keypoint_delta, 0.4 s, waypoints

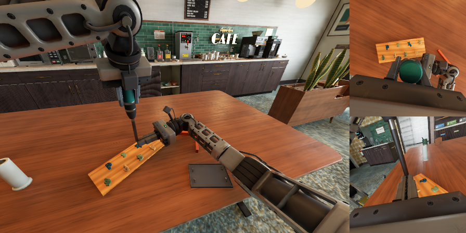R -127 309 339, -86 9 -50, -50 0 87, 3. L -137 143 337, -22 91 35, 86 1 51, 32. Base. Head -10 31. Camera 430, 0 51 86, 100 0 0

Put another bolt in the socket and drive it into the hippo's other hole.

R500498500503499496498499503 L500503500492501495509501505 B500500500
